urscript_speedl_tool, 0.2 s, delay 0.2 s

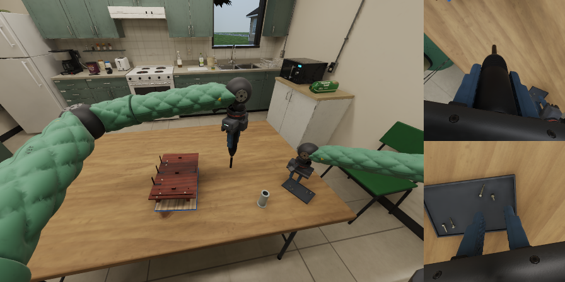R 455 669 531, 0 100 0, -69 0 73, 26. L 86 368 485, 0 100 0, 65 0 76, 36. Base. Camera 1484, 0 60 80, 100 0 0

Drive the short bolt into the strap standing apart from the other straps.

speedl(in_tool([0.000, 0.000, 0.000, 0.00, 0.00, 0.00]), a=5) # right
rq_move(194) # right
speedl(in_tool([0.202, -0.073, -0.017, 0.00, 0.00, 0.00]), a=5) # left
rq_move(195) # left
set_base([0.000, 0.000, 0.00])
